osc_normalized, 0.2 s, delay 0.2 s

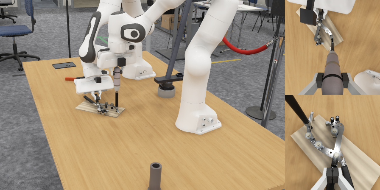R 413 1 805, 0 65 -76, 100 0 0, 1. L 347 118 982, 0 -2 -100, -98 -18 0, 32. Camera 856 1509 1522, -39 -83 -41, -91 41 4

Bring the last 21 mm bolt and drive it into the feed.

[0.000, -0.003, -0.011, 0.000, 0.000, 0.000, 0.86, -0.002, 0.002, 0.022, 0.000, 0.000, 0.000, 1.00]
